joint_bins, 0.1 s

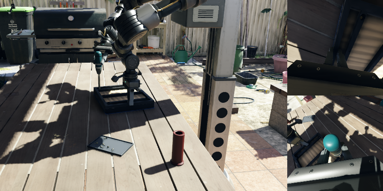R joints 73 35 -110 101 -11 -10 -107, 545 -53 198, 30 71 -63, 92 -39 0, 36. L joints 66 23 -112 102 -63 -28 1, 383 166 46, 0 0 -100, 25 -97 0, 13. Torso joints 864. Base. Camera 453 1439 543, -10 -93 -34, -99 10 2

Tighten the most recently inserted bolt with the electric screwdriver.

125 127 128 126 130 127 127 1 128 128 128 128 128 128 128 0 128 128 128 128
